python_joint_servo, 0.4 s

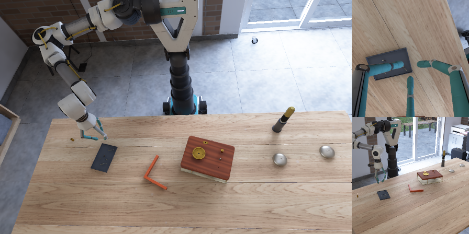R joints 54 78 -69 121 76 -82 -79, 446 -410 871, 0 0 -100, -53 85 0, 35, tips 0 -24 200, 21 12 199, -21 12 199. Torso joints 393. Base. Camera 880 70 1808, -49 -8 -86, -2 100 -9
arm.servo_j([0.951, 1.356, -1.197, 2.109, 1.330, -1.423, -1.382])
arm.gripper.move(0.035)
arm.move_thumb(0.000, -0.024, 0.200)
arm.move_index(0.021, 0.012, 0.199)
arm.move_middle(-0.021, 0.012, 0.199)
torso.move(0.393)
base.move(0.000, 0.000, 0.000)

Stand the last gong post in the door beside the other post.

arm.servo_j([0.875, 1.477, -1.204, 1.927, 1.382, -1.271, -1.659])
arm.move_thumb(0.000, -0.025, 0.200)
